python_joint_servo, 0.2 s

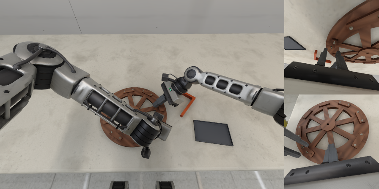R joints 52 35 -77 78 104 -59 -77, 435 -63 39, -16 65 -74, 97 23 0, 0. L joints 77 5 -123 111 24 -67 102, 339 -70 50, 49 -30 -82, 52 85 0, 28. Torso joints 437. Base. Head 0 53. Camera 114 0 542, 60 0 -80, 0 -100 0
right.servo_j([0.910, 0.604, -1.337, 1.364, 1.812, -1.033, -1.352])
right.gripper.move(0.000)
left.servo_j([1.337, 0.083, -2.147, 1.943, 0.427, -1.169, 1.772])
left.gripper.move(0.028)
torso.move(0.437)
base.move(0.000, 0.000, 0.000)
head.move(0.001, 0.925)

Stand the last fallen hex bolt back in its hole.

left.servo_j([1.342, 0.089, -2.143, 1.951, 0.431, -1.172, 1.769])
head.move(0.000, 0.925)
